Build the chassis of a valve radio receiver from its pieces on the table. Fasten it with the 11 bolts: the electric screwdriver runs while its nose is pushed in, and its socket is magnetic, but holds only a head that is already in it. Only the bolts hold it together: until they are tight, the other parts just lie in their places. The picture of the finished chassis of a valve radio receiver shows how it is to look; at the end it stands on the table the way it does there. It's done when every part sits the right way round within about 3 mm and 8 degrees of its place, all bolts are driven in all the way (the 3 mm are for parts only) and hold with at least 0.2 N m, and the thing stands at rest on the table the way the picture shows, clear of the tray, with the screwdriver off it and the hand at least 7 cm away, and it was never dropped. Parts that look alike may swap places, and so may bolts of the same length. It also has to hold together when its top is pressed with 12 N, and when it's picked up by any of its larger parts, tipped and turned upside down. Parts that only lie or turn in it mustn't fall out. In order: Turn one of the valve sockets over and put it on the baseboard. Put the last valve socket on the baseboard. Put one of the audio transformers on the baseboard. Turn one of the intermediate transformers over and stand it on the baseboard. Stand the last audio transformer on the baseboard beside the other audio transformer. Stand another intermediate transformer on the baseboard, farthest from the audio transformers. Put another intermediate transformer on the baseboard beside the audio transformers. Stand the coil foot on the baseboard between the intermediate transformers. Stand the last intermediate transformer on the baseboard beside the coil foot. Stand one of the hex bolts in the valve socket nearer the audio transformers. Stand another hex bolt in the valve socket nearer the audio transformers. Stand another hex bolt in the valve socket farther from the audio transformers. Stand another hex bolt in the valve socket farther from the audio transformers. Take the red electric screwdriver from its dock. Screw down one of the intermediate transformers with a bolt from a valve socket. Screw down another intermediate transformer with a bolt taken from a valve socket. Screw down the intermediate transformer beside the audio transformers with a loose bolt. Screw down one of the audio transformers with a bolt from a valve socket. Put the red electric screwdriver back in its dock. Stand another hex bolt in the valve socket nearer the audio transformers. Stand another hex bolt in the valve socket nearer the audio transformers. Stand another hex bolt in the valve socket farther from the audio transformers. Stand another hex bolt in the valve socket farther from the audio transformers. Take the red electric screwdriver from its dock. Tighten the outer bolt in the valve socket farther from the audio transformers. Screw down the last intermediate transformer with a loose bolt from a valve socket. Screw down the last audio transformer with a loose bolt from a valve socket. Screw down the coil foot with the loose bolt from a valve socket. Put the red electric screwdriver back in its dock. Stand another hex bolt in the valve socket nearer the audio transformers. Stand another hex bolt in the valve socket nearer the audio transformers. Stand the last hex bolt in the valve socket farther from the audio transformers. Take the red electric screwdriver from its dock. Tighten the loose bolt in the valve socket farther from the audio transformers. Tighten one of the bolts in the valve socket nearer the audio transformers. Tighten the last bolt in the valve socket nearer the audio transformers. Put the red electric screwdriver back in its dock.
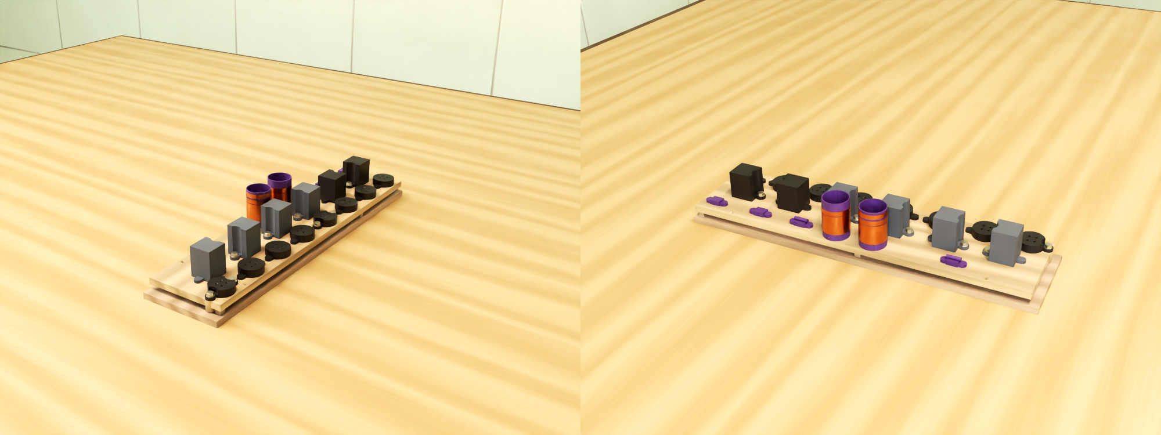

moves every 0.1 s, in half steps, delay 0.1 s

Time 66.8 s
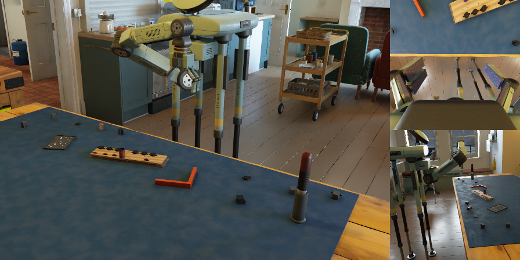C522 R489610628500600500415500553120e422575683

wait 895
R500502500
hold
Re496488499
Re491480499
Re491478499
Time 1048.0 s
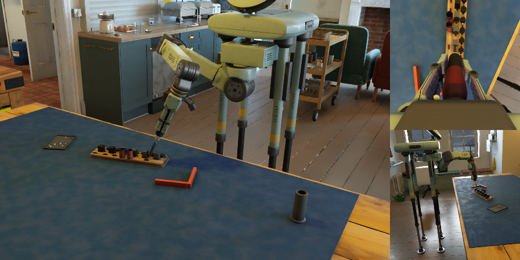C522 R473638599462592510520497598030e474576680

R481478506495500483500
R471466507494500473500
R466456506493500471500
R466446506492502475500
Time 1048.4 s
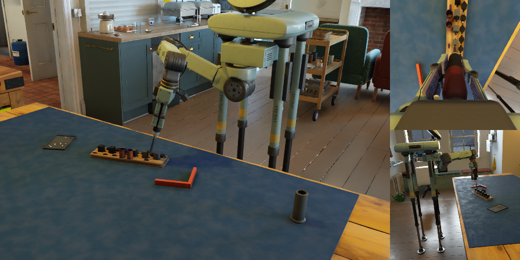C522 R468633600478597506520498598030e474580686

R467446510494512481500
R465458517493532490500
R459472523493552496500
R456488526493564498500
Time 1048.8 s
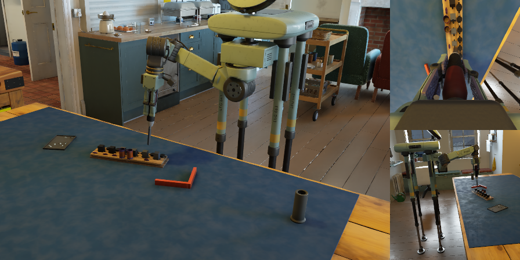C522 R459622604491600502541501591030e476580690

R452500527495568497500
R451502525494570495500
R451502525493570496500
R452500527494570495500
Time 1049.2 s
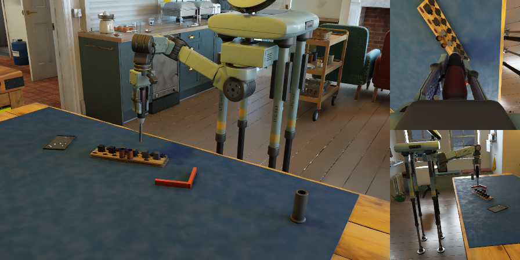C522 R450623609496600501578503563030e478579693

R452500529496568495500
R454498527497564497500
R463502522498552499500
R477518515499534498500
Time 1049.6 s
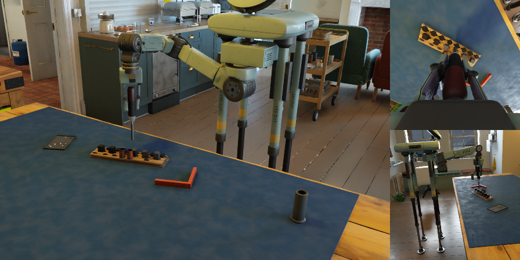C522 R439623615499600500598501518030e480578695

R490530509499518498500
R497532505
R499522502
hold
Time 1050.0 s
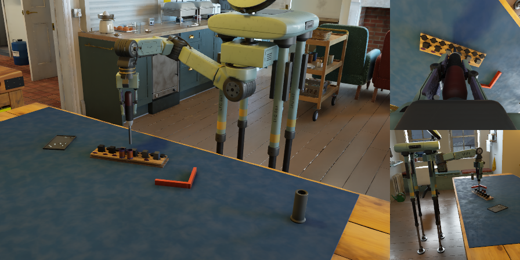C522 R437629617501600499600500506030e480580696

R500500500
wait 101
R500500500
R501504498
R502506493
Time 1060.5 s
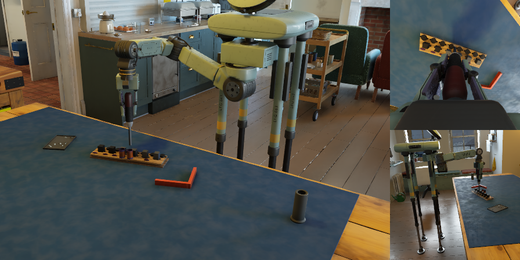C522 R437630617500600499600500506030e479580696

R502508493
R500508494
R499508496
R499510498
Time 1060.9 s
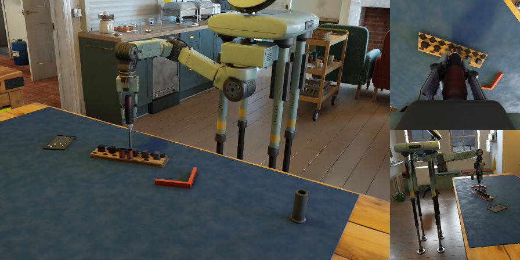C522 R437632615500600499600500506030e479581696

R500510500
R500506500
R498504501
R498504501
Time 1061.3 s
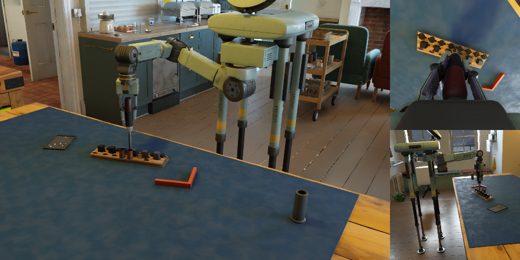C522 R437635615500600499600500506030e478582696

R500502500
R502502499
R500500500500496500500
R500500500500484500500
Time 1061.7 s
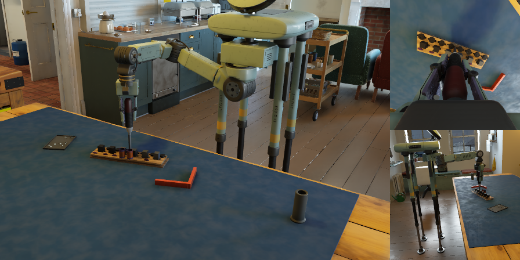C522 R437635615500600499600500506030e478583696

R500500500500472500500
R500500500500466500500
R500500500500466500500
R500498500500466500500
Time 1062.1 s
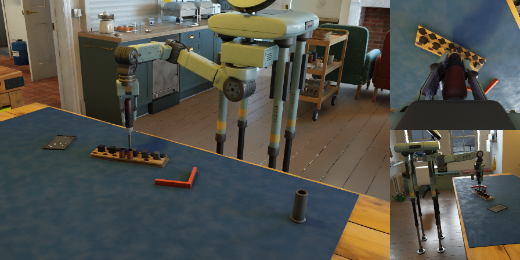C522 R437636615501600499597500524030e477584696

R500498500500466500500
R500500500500466500500
R500500500499466498500
R500498500499466498500
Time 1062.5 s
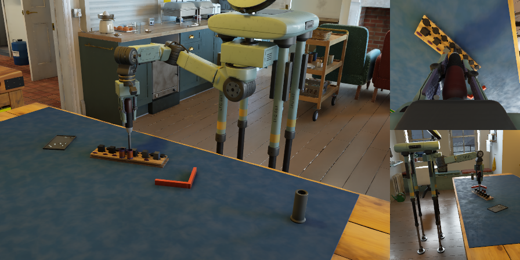C522 R437636615500600500588500548030e477586696

R501498498499466498500
R502498499500466500500
R502500499500466500500
R500500500499468498500
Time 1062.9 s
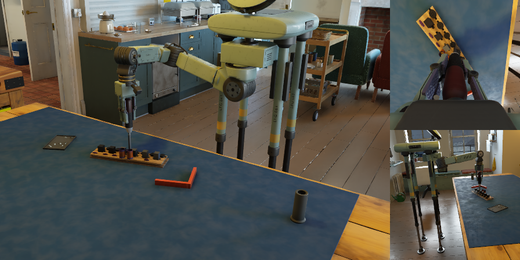C522 R437636615500600500572500569030e476588695

R499500498499466498500
R499500498499466498500
R500500500499466498500
R500500500499466498500
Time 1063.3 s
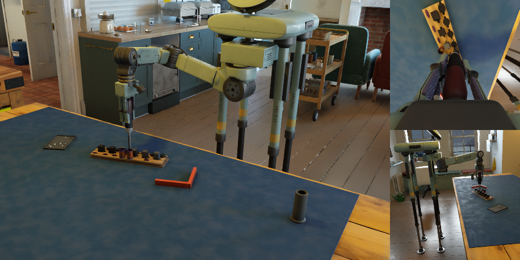C522 R436636615501600500552499585030e475590695

R498500501500466500500
R498500501500466500500
R498500501499470498500
R498500501500482500500
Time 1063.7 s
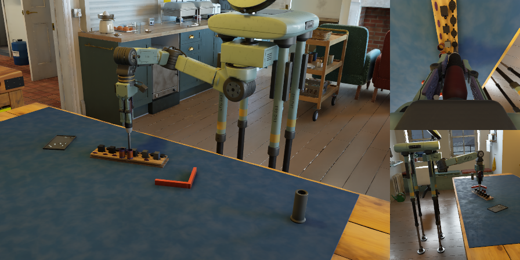C522 R436636615501600501525499597030e474592694

hold
R500500500498500501500
hold
hold
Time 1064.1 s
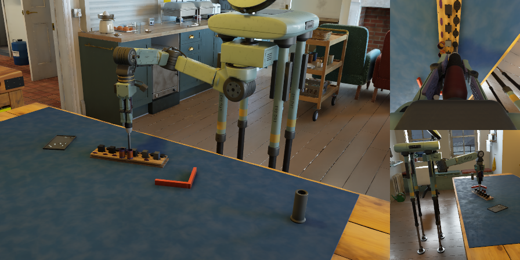C522 R436636615501600501520499598030e474593694

hold
R500498500
R500494500
R500492500
hold
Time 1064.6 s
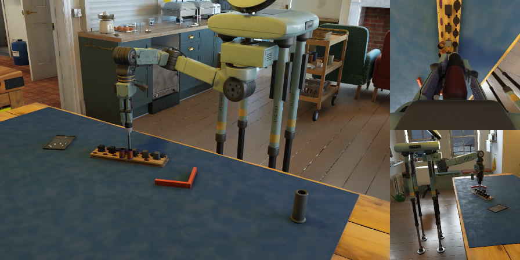C522 R436636615501600500520500598030e474593695

hold
hold
hold
hold
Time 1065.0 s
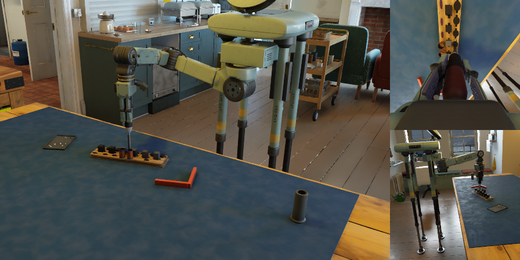C522 R436635615501600500520500598030e474592695

hold
hold
hold
hold
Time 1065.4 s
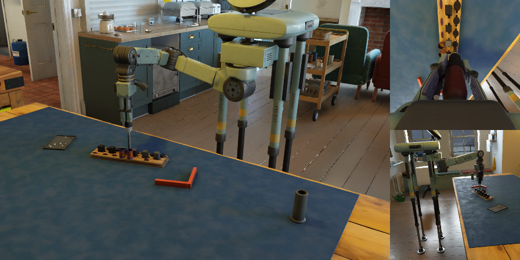C522 R436635615501600500520500598030e474592695

hold
hold
hold
hold
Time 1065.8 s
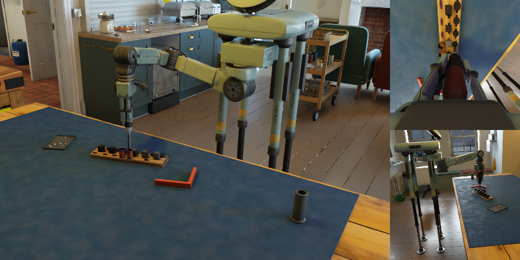C522 R436635615501600500520500598030e474592695

hold
hold
hold
R501496502
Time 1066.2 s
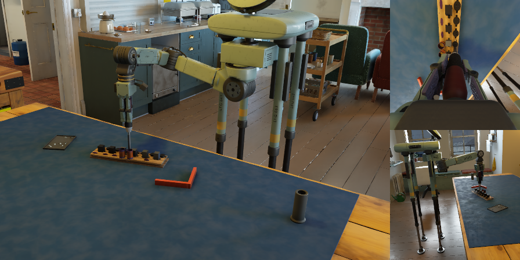C522 R436635615501600500520500598030e474592695

R501496504
R501494502
R500490500
R500478500
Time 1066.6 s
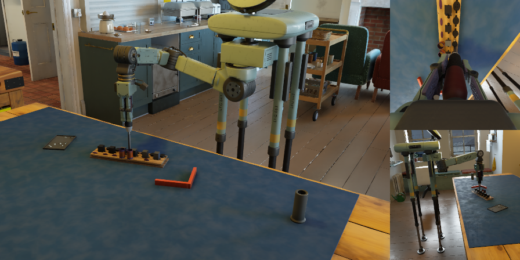C522 R436635616501600500520500598030e475592695

R502468499
R496468480
R490474461
R489496466
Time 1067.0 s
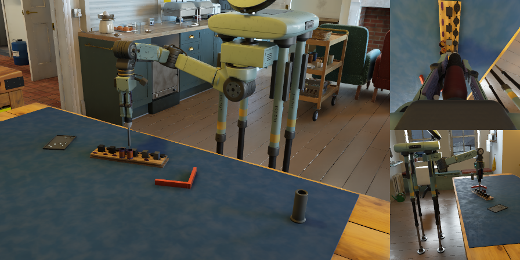C522 R436629614501600500520500598030e474590693

R493516485501500502500
R497516497
R500506500
hold
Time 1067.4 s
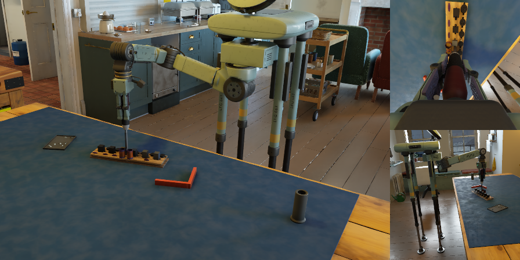C522 R434631609500600500520499598030e472590689

hold
hold
hold
hold
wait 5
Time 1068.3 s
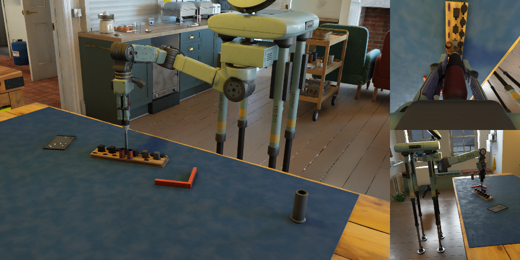C522 R434631609500600500520500598030e472590689

hold
hold
hold
hold
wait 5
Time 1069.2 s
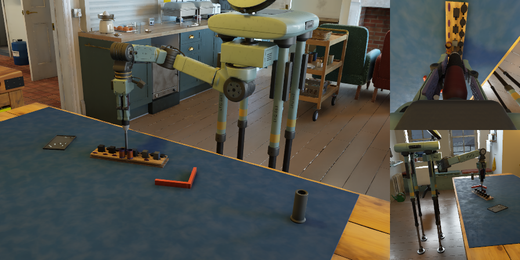C522 R434631609500600500520500598030e472590689

hold
hold
hold
hold
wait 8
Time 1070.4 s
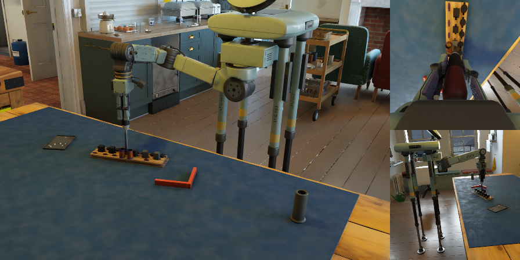C522 R434631609500600500520500598030e472590689

hold
hold
hold
hold
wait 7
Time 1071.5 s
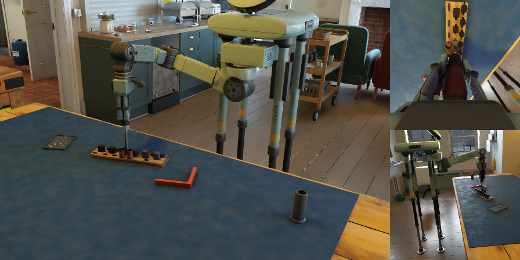C522 R434631609500600500520500598030e472590689

hold
hold
hold
hold
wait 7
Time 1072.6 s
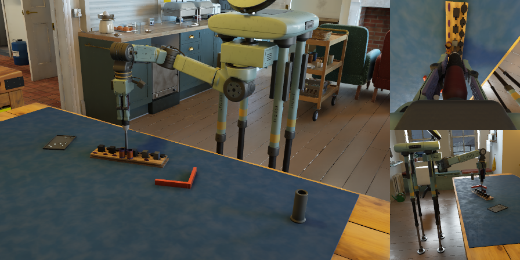C522 R434631609500600500520500598030e472590689

hold
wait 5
R500500500
R498504501
R498506501
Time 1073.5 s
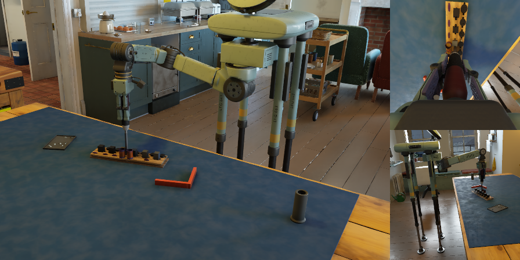C522 R434631609500600500520500598030e472590689

R498506501
R498506501
R498506501
R500504500
